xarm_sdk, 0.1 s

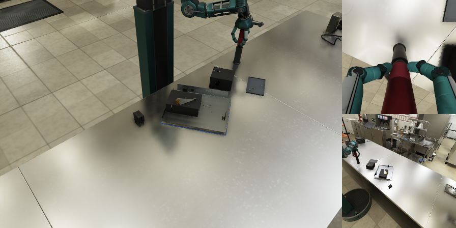R 360 257 144, -1 -1 -100, -2 -100 1, 30, tips 0 -23 152, 22 13 152, -18 11 152. Base. Camera 1154 -1002 932, -54 48 -69, 67 74 0
arm.set_servo_cartesian([359.9, 257.5, 144.0, 179.3, 0.7, -0.9])
arm.set_gripper_position(170)
arm.move_thumb(0.0, -22.7, 151.7)
arm.move_index(22.0, 12.7, 151.5)
arm.move_middle(-18.3, 10.6, 151.5)
base.move(0.0, 0.0, 0.0)

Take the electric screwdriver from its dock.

arm.set_servo_cartesian([359.1, 258.3, 143.9, 179.3, 0.8, -0.9])
arm.set_gripper_position(176)
arm.move_thumb(0.0, -23.0, 151.6)
arm.move_index(22.4, 12.4, 151.3)
arm.move_middle(-19.3, 11.6, 151.5)
